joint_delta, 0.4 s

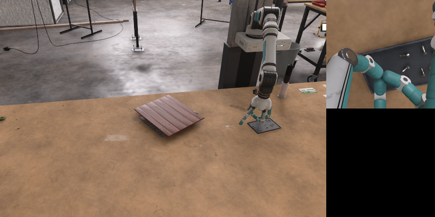R joints 20 65 60 -2 55 -52, 703 -240 35, -2 -1 -100, 84 54 -2, 4, tips 0 -9 130, 100 -33 139, 7 8 132, -7 8 132, -99 -32 139. Torso joints 672. Base. Camera 1743 -894 864, -82 11 -56, 14 99 0

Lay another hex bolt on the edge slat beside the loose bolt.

R527457525497510563496t500500500i500500500m498499499r503499499l500499500
